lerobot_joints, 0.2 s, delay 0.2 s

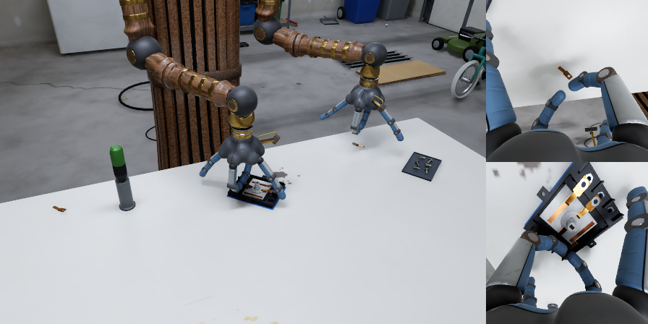R joints -13 1 -15 89 0 -90 73, 489 -26 31, 0 0 -100, 71 -71 0, 7, tips 0 -13 162, 132 0 168, 0 14 162, -132 0 168. L joints 3 -13 30 105 6 -94 94, 365 484 60, 0 0 -100, 59 -81 0, 15, tips 0 17 162, 146 0 157, 0 -17 163, -143 0 160. Torso joints 583. Base. Camera 1364 -362 745, -77 30 -56, 36 93 1
{"right_j1.pos": -13.2, "right_j2.pos": 0.9, "right_j3.pos": -14.9, "right_j4.pos": 89.5, "right_j5.pos": 0.1, "right_j6.pos": -90.5, "right_j7.pos": 73.0, "right_grip.pos": 4, "right_thumb_x.pos": 0.0, "right_thumb_y.pos": -13.0, "right_thumb_z.pos": 162.2, "right_index_x.pos": 132.2, "right_index_y.pos": 0.0, "right_index_z.pos": 168.3, "right_middle_x.pos": 0.2, "right_middle_y.pos": 13.8, "right_middle_z.pos": 162.2, "right_ring_x.pos": -131.9, "right_ring_y.pos": 0.1, "right_ring_z.pos": 168.2, "left_j1.pos": 3.5, "left_j2.pos": -12.8, "left_j3.pos": 29.9, "left_j4.pos": 105.2, "left_j5.pos": 6.4, "left_j6.pos": -93.9, "left_j7.pos": 93.7, "left_grip.pos": 8, "left_thumb_x.pos": 0.0, "left_thumb_y.pos": 17.3, "left_thumb_z.pos": 162.5, "left_index_x.pos": 145.5, "left_index_y.pos": 0.1, "left_index_z.pos": 157.3, "left_middle_x.pos": 0.4, "left_middle_y.pos": -17.0, "left_middle_z.pos": 163.0, "left_ring_x.pos": -143.2, "left_ring_y.pos": -0.3, "left_ring_z.pos": 160.1, "t1.pos": 582.7, "forward.pos": 0.0, "left.pos": 0.0, "turn_left.pos": 0.0}

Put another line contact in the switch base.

{"right_j1.pos": -13.3, "right_j2.pos": 1.1, "right_j3.pos": -14.9, "right_j4.pos": 87.5, "right_j5.pos": 0.1, "right_j6.pos": -88.7, "right_j7.pos": 72.6, "right_grip.pos": 2, "right_thumb_x.pos": 0.0, "right_thumb_y.pos": -11.7, "right_thumb_z.pos": 161.2, "right_index_x.pos": 132.3, "right_index_y.pos": 0.0, "right_index_z.pos": 168.2, "right_middle_x.pos": 0.2, "right_middle_y.pos": 12.4, "right_middle_z.pos": 160.8, "right_ring_x.pos": -131.5, "right_ring_y.pos": 0.1, "right_ring_z.pos": 168.9, "left_j1.pos": 3.5, "left_j2.pos": -12.8, "left_j3.pos": 29.9, "left_j4.pos": 105.2, "left_j5.pos": 6.4, "left_j6.pos": -93.9, "left_j7.pos": 93.7, "left_grip.pos": 7, "left_thumb_x.pos": 0.0, "left_thumb_y.pos": 17.4, "left_thumb_z.pos": 162.5, "left_index_x.pos": 145.6, "left_index_y.pos": 0.1, "left_index_z.pos": 157.2, "left_middle_x.pos": 0.4, "left_middle_y.pos": -17.3, "left_middle_z.pos": 163.2, "left_ring_x.pos": -147.0, "left_ring_y.pos": -0.3, "left_ring_z.pos": 156.4, "t1.pos": 582.7, "forward.pos": 0.0, "left.pos": 0.0, "turn_left.pos": 0.0}
